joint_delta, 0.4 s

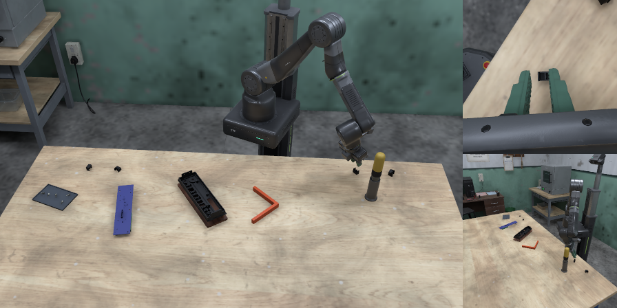R joints -74 50 88 38 46 -105, 144 474 62, -42 15 -89, 47 88 -8, 20. Torso joints 459. Base. Camera 1696 740 1344, -68 -37 -64, -46 89 -2

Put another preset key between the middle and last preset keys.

R391487524261438788493
